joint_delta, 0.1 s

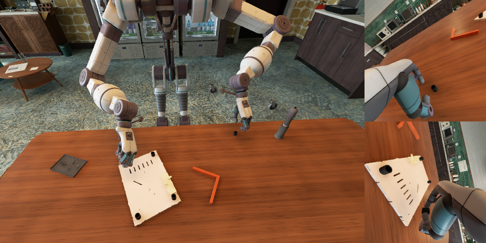R joints 28 36 -40 108 -2 -65 5, 670 -237 830, 32 -51 -79, 85 52 1, 6, tips 25 38 133, 27 73 135, 9 56 79. L joints 6 73 -36 125 12 -57 81, 450 394 813, 0 0 -100, -96 -27 0, 23, tips 24 -28 133, 25 -89 135, 9 -54 93. Torso joints 554. Base. Camera 1112 38 1487, -73 3 -68, 5 100 -2

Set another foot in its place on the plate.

R484495479498394496507494t500505498i501495498m500500500 L500500500500500500500501t500501500i500500500m500500500 B500500500
